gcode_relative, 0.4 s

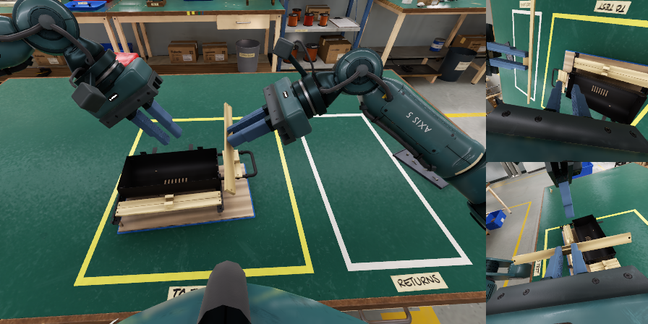R 437 -10 231, -1 86 -51, 100 1 -1, 17. L 455 111 224, 0 -54 -84, 0 84 -54, 19. Base. Camera 110 -4 491, 70 -4 -71, -6 -100 0

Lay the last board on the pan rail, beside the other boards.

T1 G91 G1 X0.0 Y0.0 Z0.0 A0.0 B0.0 C0.0 S0.0
T2 G91 G1 X-33.2 Y79.7 Z-35.8 A14.6 B0.3 C0.1 S19.3
